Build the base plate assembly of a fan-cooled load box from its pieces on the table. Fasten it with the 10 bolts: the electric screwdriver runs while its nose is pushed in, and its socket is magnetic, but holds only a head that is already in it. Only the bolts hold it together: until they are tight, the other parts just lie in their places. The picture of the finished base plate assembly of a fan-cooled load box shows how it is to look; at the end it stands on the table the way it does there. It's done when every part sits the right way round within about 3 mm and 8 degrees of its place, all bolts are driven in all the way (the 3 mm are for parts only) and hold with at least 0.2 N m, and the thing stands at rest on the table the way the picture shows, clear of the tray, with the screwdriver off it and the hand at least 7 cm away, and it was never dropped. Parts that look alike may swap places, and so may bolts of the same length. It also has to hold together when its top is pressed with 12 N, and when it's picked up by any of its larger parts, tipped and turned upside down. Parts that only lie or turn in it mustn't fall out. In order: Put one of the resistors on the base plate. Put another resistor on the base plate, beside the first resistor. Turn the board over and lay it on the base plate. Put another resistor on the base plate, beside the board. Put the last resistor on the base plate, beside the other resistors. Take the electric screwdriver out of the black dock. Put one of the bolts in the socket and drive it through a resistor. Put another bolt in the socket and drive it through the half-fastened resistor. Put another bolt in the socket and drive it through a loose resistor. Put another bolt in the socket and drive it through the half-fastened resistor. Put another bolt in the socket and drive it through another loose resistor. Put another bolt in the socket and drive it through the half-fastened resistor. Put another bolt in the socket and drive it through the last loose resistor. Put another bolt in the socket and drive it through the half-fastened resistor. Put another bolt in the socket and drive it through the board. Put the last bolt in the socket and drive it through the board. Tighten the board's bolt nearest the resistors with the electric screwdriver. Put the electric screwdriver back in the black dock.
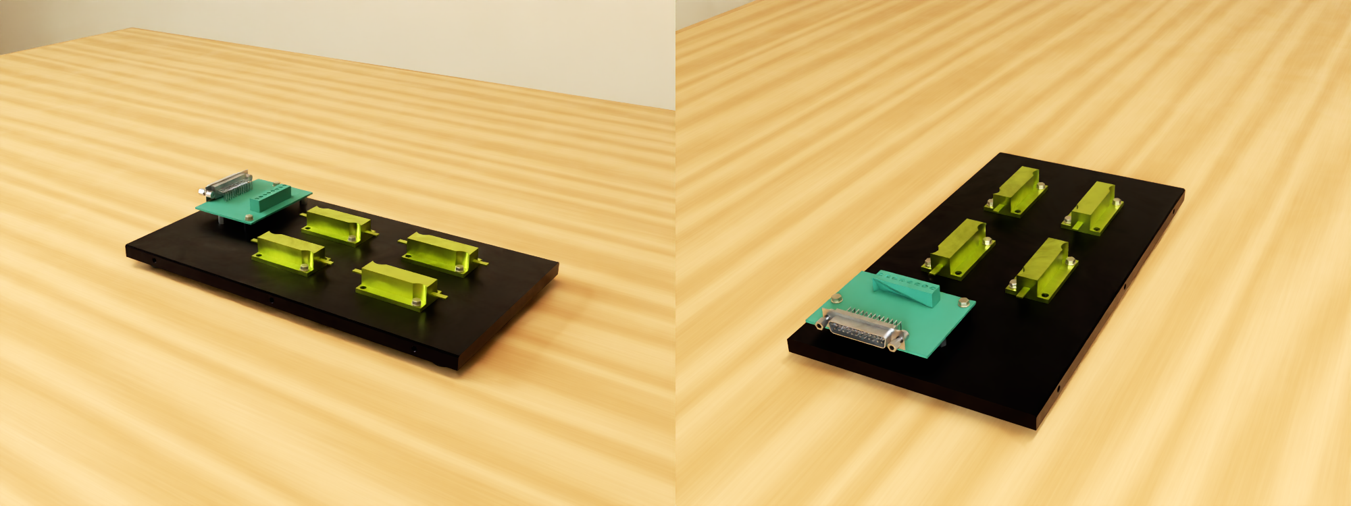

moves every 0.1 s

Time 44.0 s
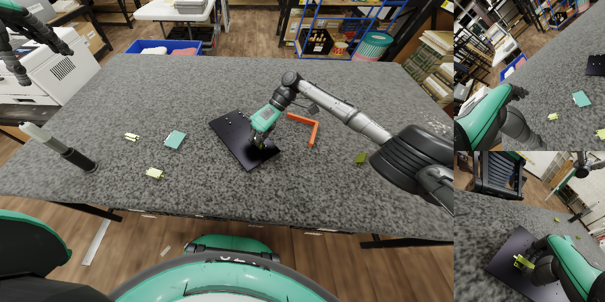C556 R530619340497600497419496442009t516536623i524561625m506561625r490543555l478542551e581560284 L406541332500600500489500401096t515512623i521394624m504394625r487393622l472396602e377549252

R499501499
Rt500507498m500496498
R500500498i499496499m500497499
hold
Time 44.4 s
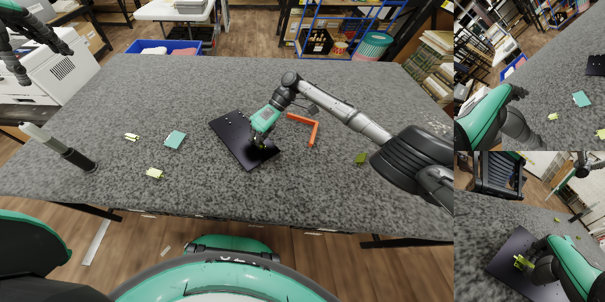C556 R530619339497600497419496442005t516538623i524558625m506558624r490544555l478542551e581560284 L406541332500600500489500401096t515512623i521394624m504394625r487393622l472396602e377549252

R501499499
hold
Rt501507498
hold
Ri499496499
Rm500497499
hold
Rt501507498
hold
hold
Rt501508498
Ri500495499
hold
Rm500496499
Rt501509497i499494498
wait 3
Rt502509497
hold
Rt501507498i499496499m500497499
Rt500502500i500499500m500499500
Rt500499500i500501500m500501500
Rt500499500i500501500m500501500
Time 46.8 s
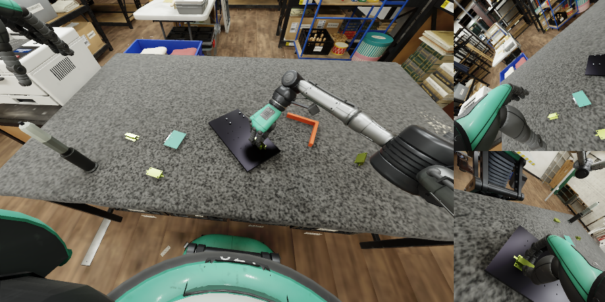C556 R530619339497600497419496442007t515537624i524559626m506559625r490544555l478542551e582560284 L406541332500600500489500401096t515512623i521394624m504394625r487393622l472396602e377549252

Rt500498500i500502500m500502500
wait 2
Rt500498500
Rt500497500i500501500m500501500
Rt500495500i500503500m500503500
R500499501i500502500m500501500
R500498501t500495500i500506500m500504500r500498504l500499503
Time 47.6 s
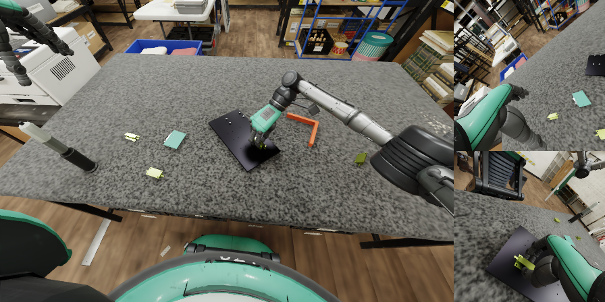C556 R530619339497600497419496442015t515533624i524562626m506562625r490544555l478542551e582560284 L406541332500600500489500401096t515512623i521394624m504394625r487393622l472396602e377549252

R499496500i500503500m500502500r500499505l500499504
R499493500t500494501i500505500m500505500r500499505l500499505
R500489500t500497501i500501500m500503500r500499506l500499505
R500484500t500495501i500504500m500505500l500499504
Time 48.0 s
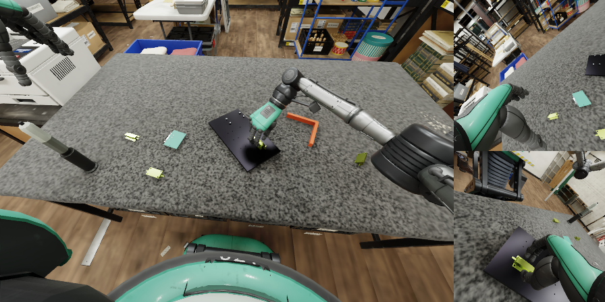C556 R530616339497600497419496442024t515527624i524567626m506566625r490542561l478540556e582559284 L406541332500600500489500401096t515512623i521394624m504394625r487393622l472396602e377549252

R499482499t500498500i500501500m500502500r500499504l501499503
R499482499t500496500i500504500m500504500r500499503l501499502
R500484500
R501490500l500500501
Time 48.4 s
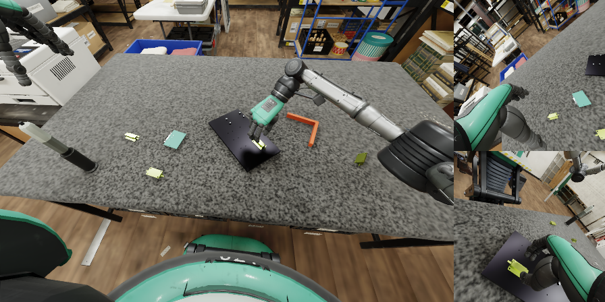C556 R530609339497600497419496442032t515524625i524570626m507570625r490540566l479539559e584557284 L406541332500600500489500401096t515512623i521394624m504394625r487393622l472396602e377549252

hold
hold
hold
hold
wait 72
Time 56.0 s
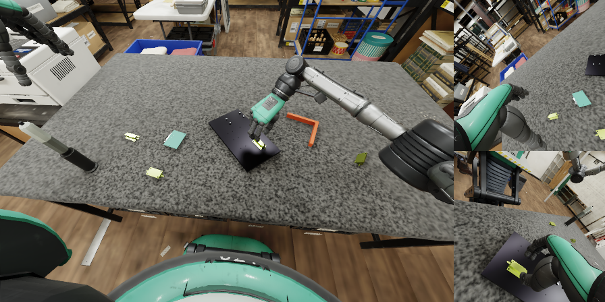C556 R530609339497600497419496442033t515523625i524571626m507571625r490540566l479539560e584557284 L406541332500600500489500401096t515512623i521394624m504394625r487393622l472396602e377549252

R503499499500501500500
R510497498500504500500
R520495497500508501500t500499500
R532493495500512502500
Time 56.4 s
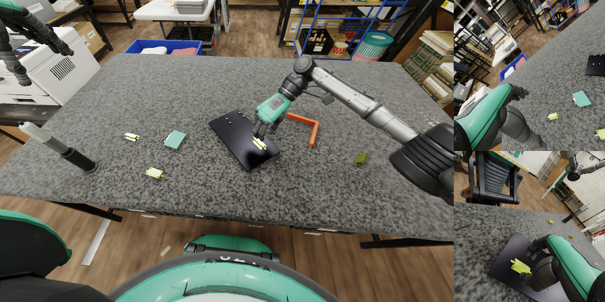C556 R535607338497600497415496448034t515523625i524571626m507571625r490540566l479539560e588557282 L406541332500600500489500401096t515512623i521394624m504394625r487393622l472396602e377549252

R542493493500516503500t500497500i500502500m500502500e540498474
R549494492500520503500t500498500
R554496492500522503500t500496500i500505500m500505500
R557499492500523503500
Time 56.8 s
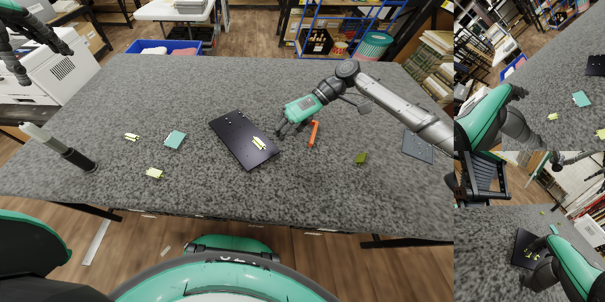C556 R554605335492600499404492473040t515520625i524575626m507575625r490540566l479539560e604557270 L406541332500600500489500401096t515512623i521394624m504394625r487393622l472396602e377549252

R558500493500523504500t500496500i500504500m500504500
R558499493500523504500t500496500i500503500m500503500e531491461
R558499492500522503500t500496500i500503500m500503500
R558499492500522503500
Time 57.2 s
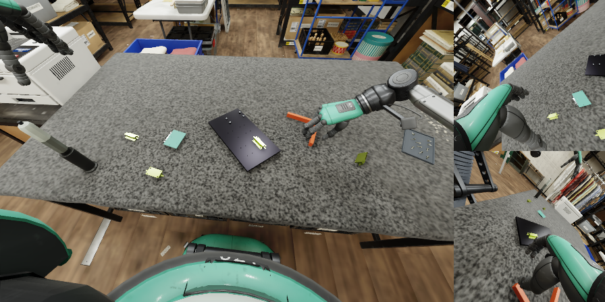C556 R578605332488599502401487505048t515515625i524579626m507579625r490540566l479539560e617553254 L406541332500600500489500401096t515512623i521394624m504394625r487393622l472396602e376549252

R558500493500523503500
R558501494501523503500
R558503493501522503500
R557504491500522503500
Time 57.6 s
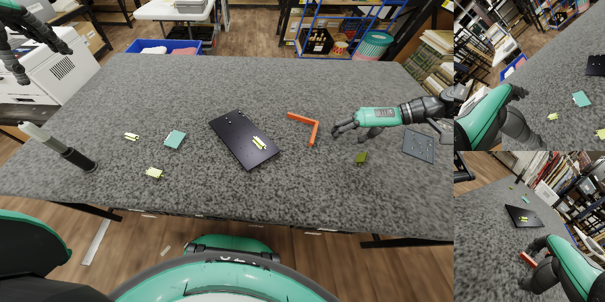C556 R601605330484598508408483535050t515514625i524579626m507579625r490540566l479539560e623550241 L406541332500600500489500401096t515512623i521394624m504394625r487393622l472396602e376549252

R554506491500521503500
R547507493500519503500
R537507494500515502500e504492490
R526506496500510501500
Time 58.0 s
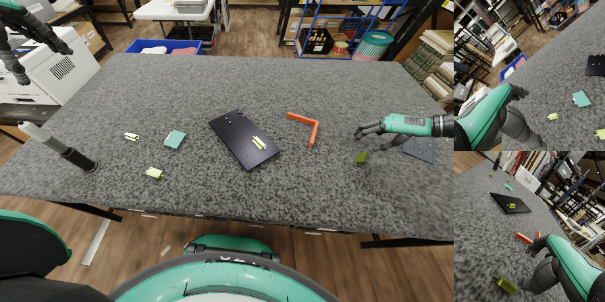C556 R618608328483598511420479556050t515514625i524579626m507579625r490540566l479539560e625547234 L406541332500600500489500401096t515512623i521394624m504394625r487393622l472396602e376549252

R515504497500506500500
R505503498
R501500499500501500500
hold
R500500500
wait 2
